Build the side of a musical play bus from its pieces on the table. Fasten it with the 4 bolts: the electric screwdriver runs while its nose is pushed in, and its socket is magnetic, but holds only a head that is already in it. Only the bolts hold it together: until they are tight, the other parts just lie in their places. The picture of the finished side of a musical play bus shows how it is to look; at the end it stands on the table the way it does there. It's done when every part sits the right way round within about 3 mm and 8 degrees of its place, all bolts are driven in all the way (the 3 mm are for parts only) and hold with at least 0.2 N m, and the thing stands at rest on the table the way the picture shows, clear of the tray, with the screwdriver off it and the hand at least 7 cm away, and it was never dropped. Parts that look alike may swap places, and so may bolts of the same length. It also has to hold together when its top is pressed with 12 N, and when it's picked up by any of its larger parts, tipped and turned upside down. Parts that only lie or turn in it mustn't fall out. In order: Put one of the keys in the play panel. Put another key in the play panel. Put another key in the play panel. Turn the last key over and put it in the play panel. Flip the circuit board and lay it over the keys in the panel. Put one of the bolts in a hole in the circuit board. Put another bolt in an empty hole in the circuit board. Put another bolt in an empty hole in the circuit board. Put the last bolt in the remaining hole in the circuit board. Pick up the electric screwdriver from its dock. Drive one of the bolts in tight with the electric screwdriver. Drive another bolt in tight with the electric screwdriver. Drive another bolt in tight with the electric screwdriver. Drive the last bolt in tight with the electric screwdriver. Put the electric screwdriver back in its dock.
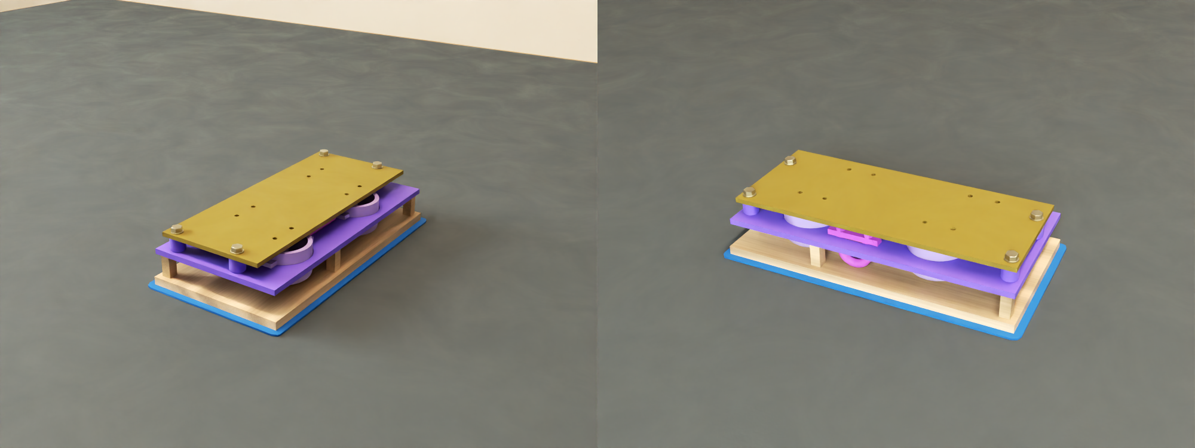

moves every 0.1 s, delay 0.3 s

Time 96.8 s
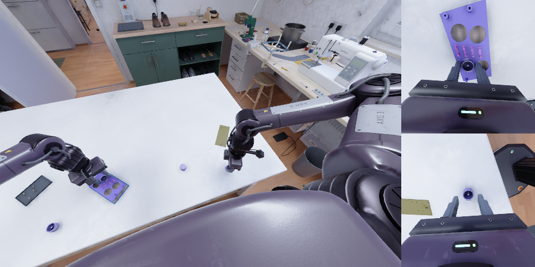C554 R536656313500600499489499401046e601552310 L387660297500600501431500428036e374559231

R500507499500501500500
R500505499
R500503499
R500501499
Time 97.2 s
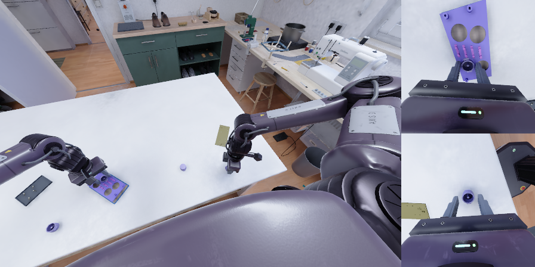C554 R535661313500600500488500401046e600554311 L387660297500600501431500428036e374559231

hold
R500500499500500500495
hold
hold
R501499499500500500495
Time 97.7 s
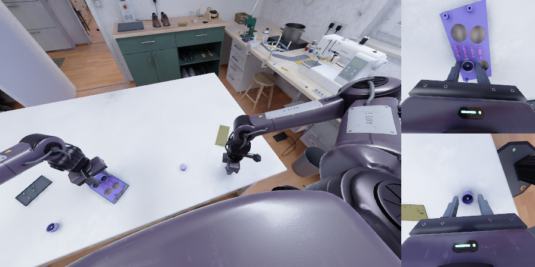C554 R535662313500600500487500401046e599554312 L387660297500600501431500428036e374559231

R501499499500500500495
R501500500500500500495
R500500500501500500495
R500500499500500501495
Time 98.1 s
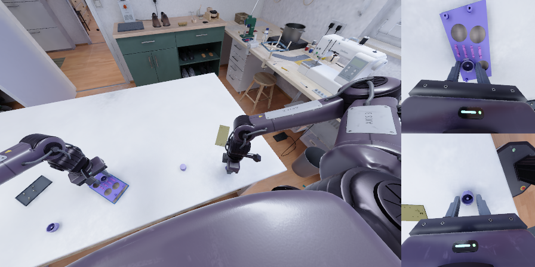C554 R535662313500600499487500401036e599554312 L387660297500600501431500428036e374559231

R501499499500500501495
R501499499
R501500499500500500495
hold
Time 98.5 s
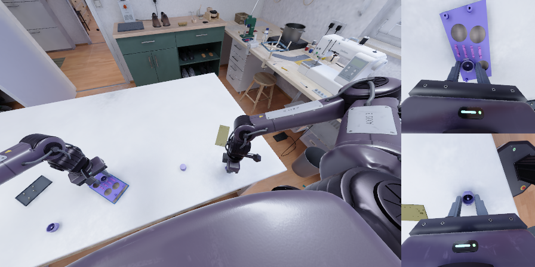C554 R535662313499600500487500401031e599554311 L387660297500600501431500428036e374559231

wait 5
R500496499 L500497499
R501490499 L500492499
R501481499 L500484499
R501472500 L500474499
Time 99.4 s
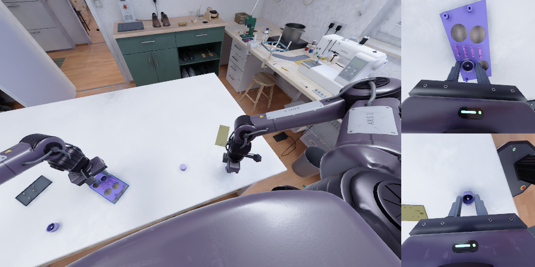C554 R535662313499600500487500401031e599554311 L387660297500600501431500428036e374559231

R501470501 L500468500
R502478500500500499500 L500468500499500500500e499487500
R501488499e499494501 L500472500
L500481500e500494501
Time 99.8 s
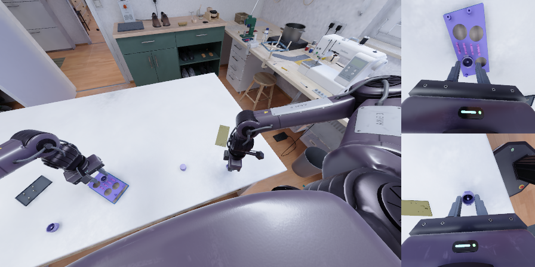C554 R535654313499600500487500401031e602552309 L387653297500600501431500428036e373557229

R500499500e498498502 L501490499
Le500502502
L500497500
hold
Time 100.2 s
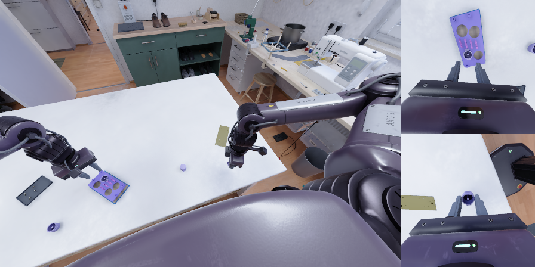C554 R536648313500600500487500401031e603550308 L387641297500600500431500428036e373552228

hold
hold
B500504500
B500513500
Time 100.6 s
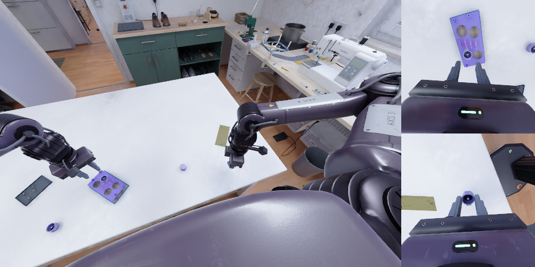C554 R536648313500600500487500401031e603550308 L387640297500600500431500428036e373552228

B500524500
B500535500
B500544500
B500552500
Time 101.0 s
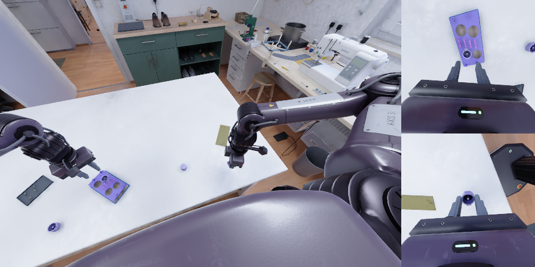C554 R535648313500600500487500401031e602550308 L386640297499600500431499428036e371552227

B500556500
B500558500
B500558500
B500556499
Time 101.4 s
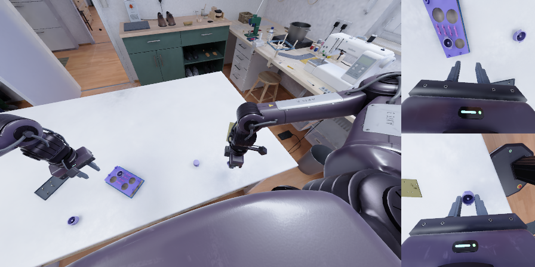C554 R535648313500600500487500401031e602550308 L386640297500600500431500428036e372553227

B500552499
B500546500
B500537500
B500527500
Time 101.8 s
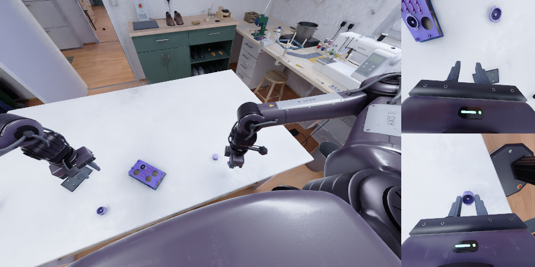C554 R536648313500600500487500401031e604550308 L387640297500600500431500428036e373553228

B500516500
hold
hold
hold
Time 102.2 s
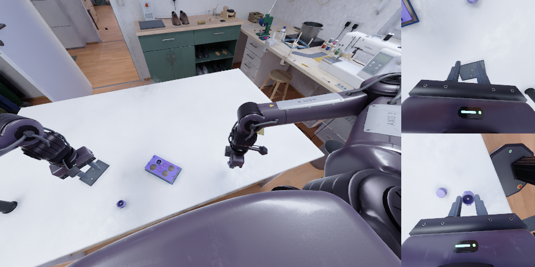C554 R537648313500600500487500401031e605550308 L388641297500600500431500428036e374552228

hold
hold
hold
hold
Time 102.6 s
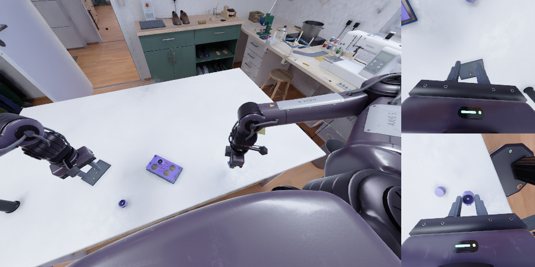C554 R536648313500600500487500401031e603550308 L387640297500600500431500428036e372552228

hold
hold
hold
hold
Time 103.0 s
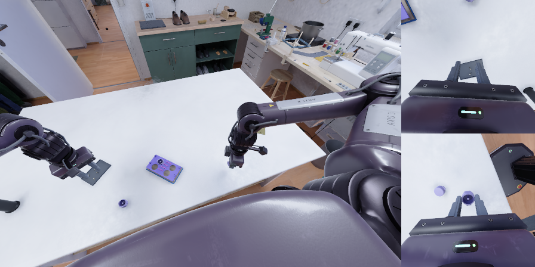C554 R536648313500600500487500401031e603550308 L387640297500600500431500428036e373552228

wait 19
R499499499
R493500498500501501500
R485500497500502501500
R473500497499504502500
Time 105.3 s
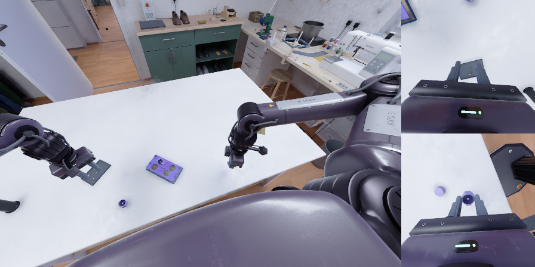C554 R536648313500600500487500401031e603550308 L387640297500600500431500428036e373552228

R462501495498505503500
R455502493498505503500
R453501492499506504500e458502523
R453499493499507504500
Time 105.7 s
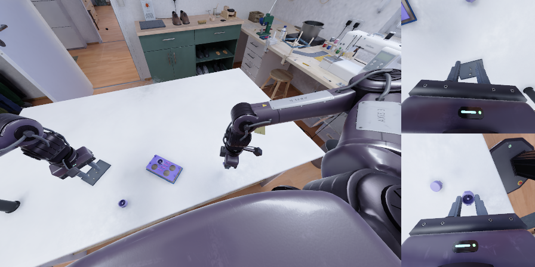C554 R528648312498600499484499401031e597550313 L387640297500600500431500428036e372552228

R454498494498506504500
R453498494498506504500
R453499496499506504500
R454499496499506504500e462505507
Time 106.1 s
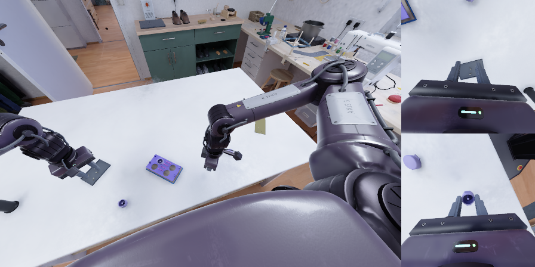C554 R508648309493600497475496403031e580550323 L387640297500600500431500428036e373552227

R455500495499506504500 Le501498503
R455501495499506504500
R456502496498506504500e465508501
R459502497498506504500 Le500500503
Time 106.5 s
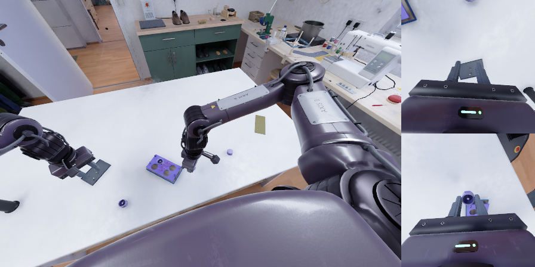C554 R487649307488599495466491406031e562554327 L387641297500600500431500428036e373553227

R466505496499505503500
R477507497500503503500
R489510499
R497508500
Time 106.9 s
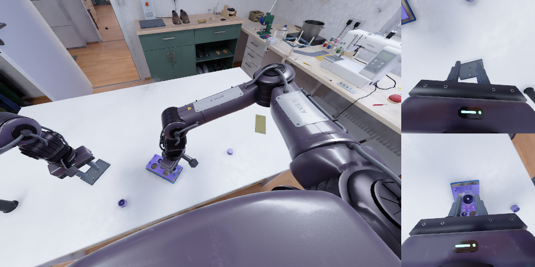C554 R467648305482598494458487410031e547556327 L387639297500600500431500428036e373552227

R500505499
R501502499
hold
hold
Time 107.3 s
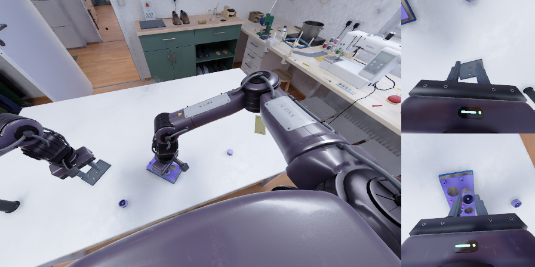C554 R460653305480598494456486411031e541560326 L387640297500600500431500428036e373552228

hold
hold
hold
hold
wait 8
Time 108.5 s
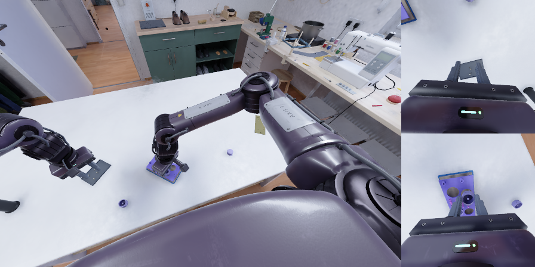C554 R460654305480598494456486411031e541560326 L387640297500600500431500428036e373552228

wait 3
R501501500
R500502500
R500503500
R501504500
R502504500500501499500
R502503500500501497500
R501503499501500495500
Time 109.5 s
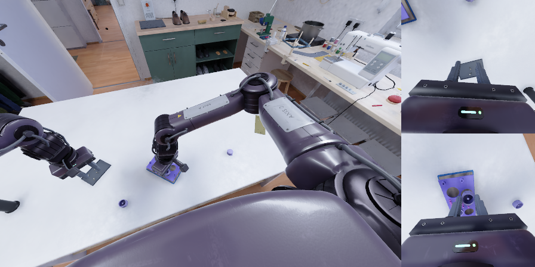C554 R460655305480598494456486411031e541561326 L387640297500600500431500428036e373552228

R500502499503500492500
R500502499503500491500
R500502499502500493500
R500503499501500495500
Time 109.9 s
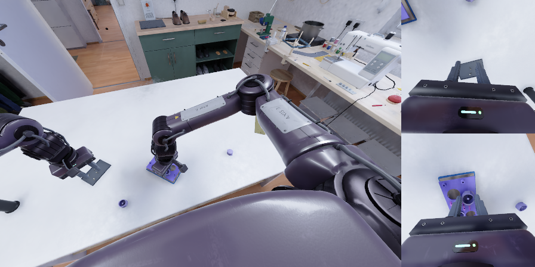C554 R460657305484599495455488412031e537561325 L387640297500600500431500428036e373552227

R500504499501500496500
R500504499501500498500
R500503499501500499500
R500502499500500499500
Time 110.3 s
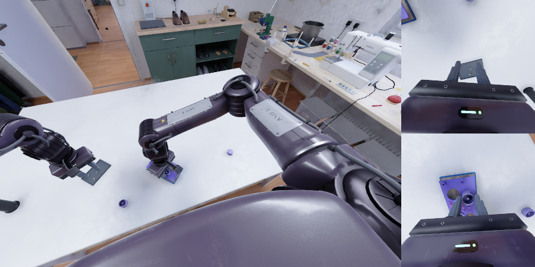C554 R459658305497600498454497411031e527561323 L387640297500600500431500428036e373552228

R500501499500500499500
R500501499
hold
hold
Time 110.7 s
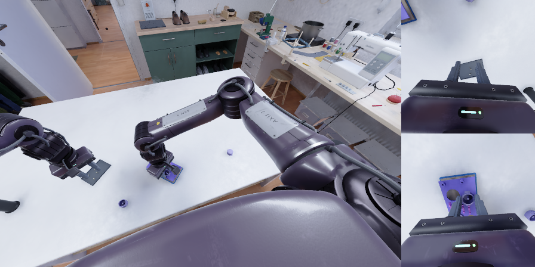C554 R459659305499600499454499411031e525561322 L387640297500600500431500428036e373552228

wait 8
R500500499500500501515
R500500499500500501506
hold
hold
hold
hold
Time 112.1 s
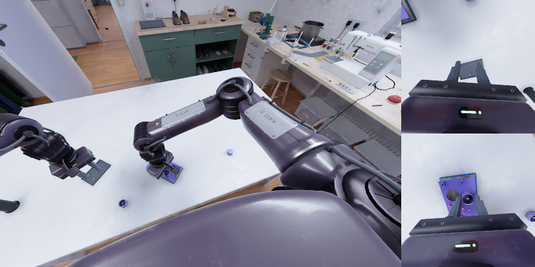C554 R459660305500600500454500411031e525561322 L387640297500600500431500428036e373552228

hold
hold
hold
hold
hold
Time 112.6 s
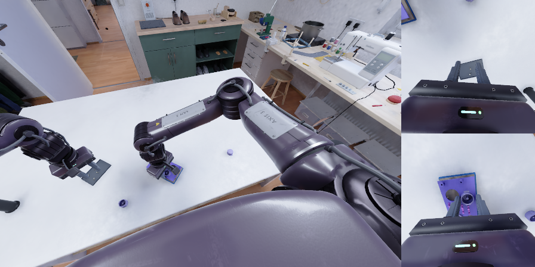C554 R459660305500600500454499411037e525562322 L387640297500600500431500428036e373552228

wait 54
R501499500 L502499499500501500510
R501494500 L504500497500504500500
R503488501500499500500 L506501495500510500500
R511482503500494500500 L510503492500518500500
R521478506500488500500 L514505488500525500500
R531481510500482500500 L516505486500529500500
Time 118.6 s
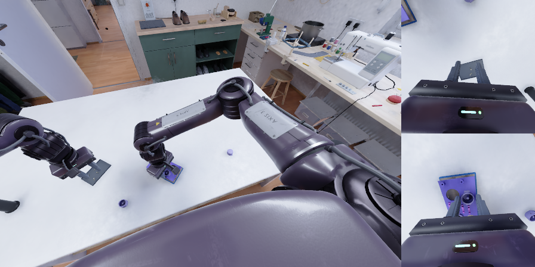C554 R459659305500600499454499411037e525561322 L388640297500600500429500430041e373552227

R539487512500477500510e534482509 L516504486500531500500
R544493514500474500500 L517505486500531500500
R546497516500473500500 L519506485500531500500
R547500518500473500500 L519507485500531500500
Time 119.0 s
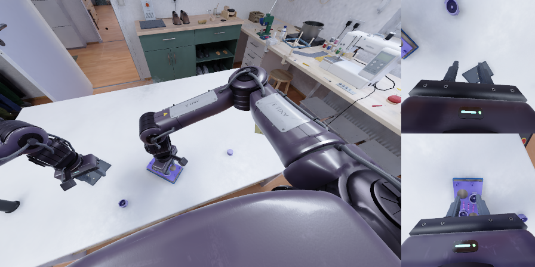C554 R470650309500600500474499403037e538553326 L394643292500600500406500465046e373553224

R547502519500473500500e541488499 L518506485500531500500
R547502518500473500500 L519506484500531500500
R546501518500473500500 L520506484500531500500
R547501517500472499500 L518506484500531500500
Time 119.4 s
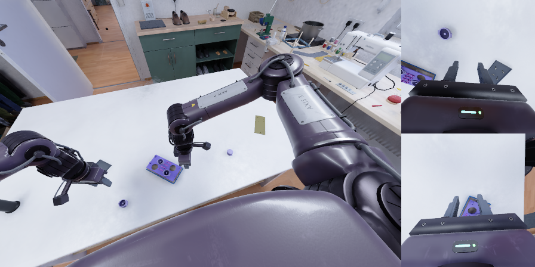C554 R487649316499600500510500401047e553549328 L401646286500600500400500507046e372554222

R547500517501472500500 L517505485500531500500
R547500516501473500500 L517506485500531499500
R547500516500473500500e541504482 L517506487500530500500
R546500517500473500500e541512479 L515507489500526500500e500500505
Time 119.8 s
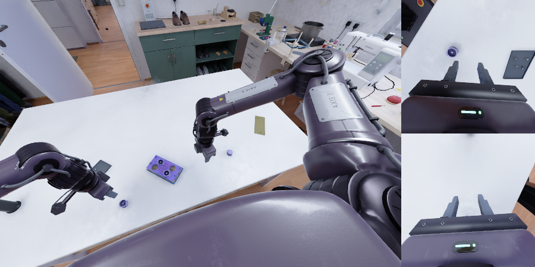C554 R507651324500600499550499414047e572546325 L408650279500600500415500553046e372555221

R545501517500474500500 L511508491500521500500
R537503513500479499500e524507484 L506507494501513500500
R525506508500485499500 L503507496500506500500
R513506504501492500500e507508495
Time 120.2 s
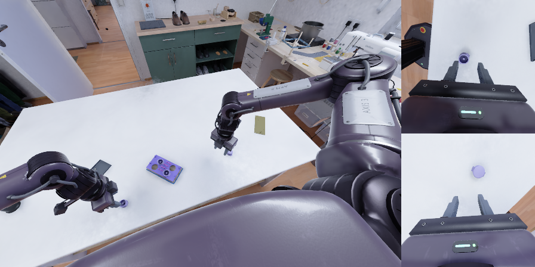C554 R527651332499600499581500442047e591546317 L415653274500600500447500585046e372556221

R504505501501497500500
hold
L500500498
hold
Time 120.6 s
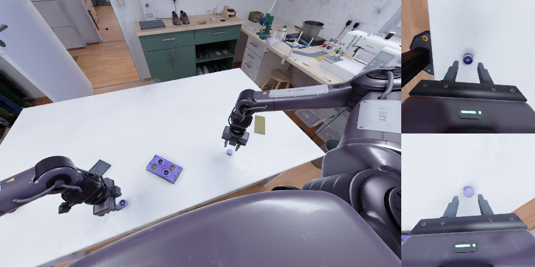C554 R539653337500600500593500462047e600550311 L417655273500600500458500591046e372557222

hold
hold
hold
hold
hold
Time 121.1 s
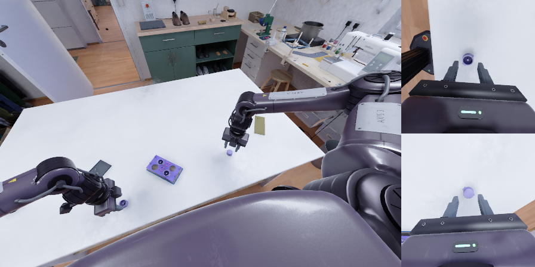C554 R539655337500600500593500463047e600550311 L417656272500600500458500591046e372557222

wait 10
L500500499
L500501499
L501503499
L501506499
L501509499
L501510499
L501510499
L501507499501500500500
